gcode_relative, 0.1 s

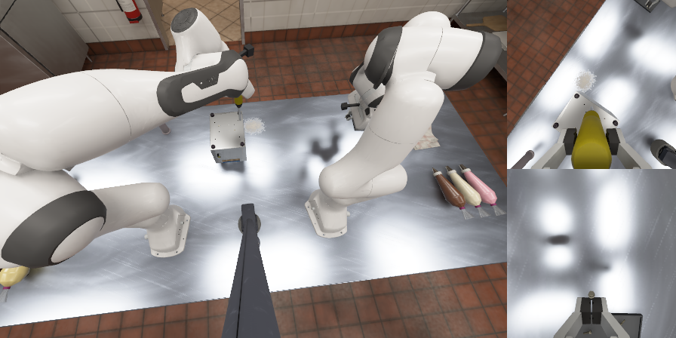R 474 -567 88, 9 32 -94, 100 -4 8, 2. L 442 -9 386, 25 -37 -89, -83 -56 0, 32. Camera -102 -6 889, 39 -4 -92, -11 -99 0

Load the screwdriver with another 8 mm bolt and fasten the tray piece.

T1 G91 G1 X2.5 Y21.9 Z6.7 A2.9 B-0.3 C-0.7 S0.0
T2 G91 G1 X14.4 Y-16.1 Z7.8 A-0.1 B-0.1 C1.5 S0.0
